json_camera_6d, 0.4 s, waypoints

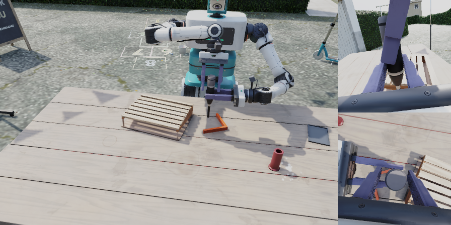R 193 -111 1278, -5 97 25, -99 -8 12, 62. L 185 -88 1301, -99 -6 15, 15 -55 82, 36. Base. Camera 875, 0 -83 -56
{"right": {"position": [0.193, -0.111, 1.278], "rotation": [-0.137, 0.237, -0.962, -0.989, -0.083, 0.120], "gripper": 0.062}, "left": {"position": [0.185, -0.088, 1.301], "rotation": [-0.033, -0.831, -0.556, 0.153, -0.554, 0.818], "gripper": 0.036}, "base": [0.000, 0.000, 0.000]}

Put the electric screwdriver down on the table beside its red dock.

{"right": {"position": [0.197, -0.138, 1.301], "rotation": [-0.136, 0.236, -0.962, -0.989, -0.083, 0.120], "gripper": 0.062}, "left": {"position": [0.182, -0.071, 1.274], "rotation": [-0.033, -0.831, -0.556, 0.145, -0.554, 0.820], "gripper": 0.020}, "base": [0.000, 0.000, 0.000]}
